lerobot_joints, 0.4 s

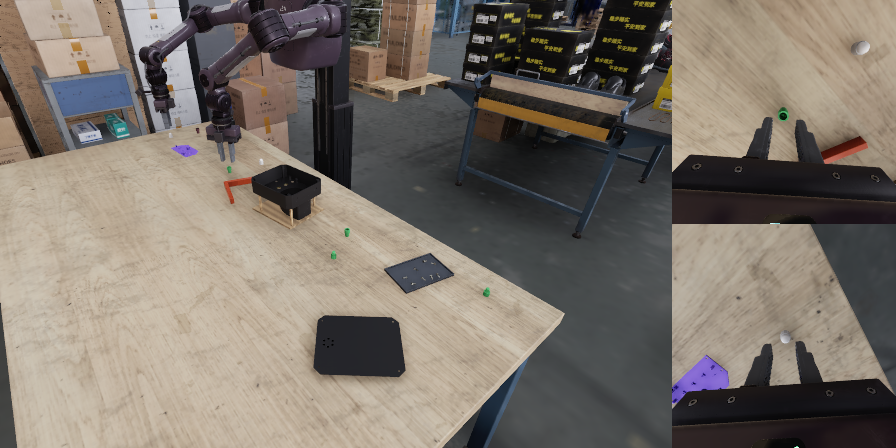R joints 76 59 -101 75 -66 -2 136, 495 -415 819, 0 -1 -100, -49 -87 1, 28. L joints 90 19 -122 93 -58 -1 -156, 447 79 820, 0 0 -100, -65 76 0, 28. Torso joints 766. Base. Camera 955 1331 1394, -53 -64 -55, -78 63 1
{"right_j1.pos": 76.2, "right_j2.pos": 58.8, "right_j3.pos": -101.0, "right_j4.pos": 75.0, "right_j5.pos": -65.9, "right_j6.pos": -1.7, "right_j7.pos": 136.1, "right_grip.pos": 25, "left_j1.pos": 90.1, "left_j2.pos": 19.3, "left_j3.pos": -122.0, "left_j4.pos": 92.9, "left_j5.pos": -57.7, "left_j6.pos": -1.5, "left_j7.pos": -156.2, "left_grip.pos": 25, "t1.pos": 765.9, "forward.pos": 0.0, "left.pos": 0.0, "turn_left.pos": 0.0}

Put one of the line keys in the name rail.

{"right_j1.pos": 76.1, "right_j2.pos": 58.7, "right_j3.pos": -101.0, "right_j4.pos": 74.8, "right_j5.pos": -65.9, "right_j6.pos": -1.6, "right_j7.pos": 136.1, "right_grip.pos": 25, "left_j1.pos": 89.6, "left_j2.pos": 19.0, "left_j3.pos": -122.1, "left_j4.pos": 92.4, "left_j5.pos": -57.4, "left_j6.pos": -1.7, "left_j7.pos": -156.3, "left_grip.pos": 25, "t1.pos": 765.8, "forward.pos": -0.1, "left.pos": 0.2, "turn_left.pos": 0.0}
